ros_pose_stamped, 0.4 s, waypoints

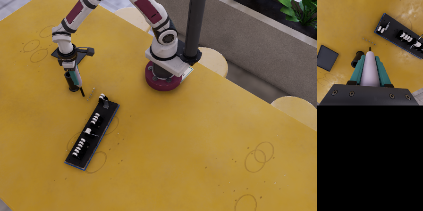R 309 -208 899, 1 -2 -100, 77 64 0, 29. Camera 673 495 1875, -41 -32 -85, -62 79 0
pose: {position: {x: 0.3091, y: -0.2075, z: 0.8989}, orientation: {x: 0.426, y: 0.905, z: -0.005, w: 0.009}}
gripper: {position: 0.0294}

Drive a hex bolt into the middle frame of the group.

pose: {position: {x: 0.3154, y: -0.2060, z: 0.9149}, orientation: {x: 0.430, y: 0.903, z: -0.005, w: 0.008}}
gripper: {position: 0.0000}
